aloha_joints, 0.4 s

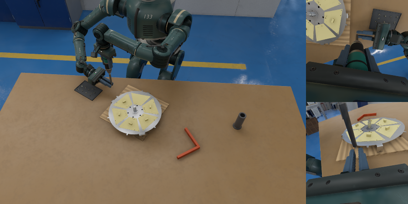R joints 38 43 -62 97 -48 48 -88, 403 -20 73, -8 97 -23, 100 8 1, 9. L joints 100 14 -83 96 -80 98 79, 403 -9 243, 0 0 -100, -9 -100 0, 36. Torso joints 337. Base. Camera 1065 728 1173, -50 -34 -80, -56 83 0
[1.741, 0.243, -1.451, 1.684, -1.390, 1.707, 1.372, 0.33, 0.665, 0.750, -1.089, 1.688, -0.840, 0.833, -1.530, 0.08, 0.337, 0.000, 0.000, 0.000]

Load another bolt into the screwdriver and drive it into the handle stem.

[1.754, 0.288, -1.440, 1.698, -1.374, 1.725, 1.388, 0.20, 0.712, 0.795, -1.114, 1.700, -0.868, 0.851, -1.453, 0.09, 0.337, 0.000, 0.000, 0.000]
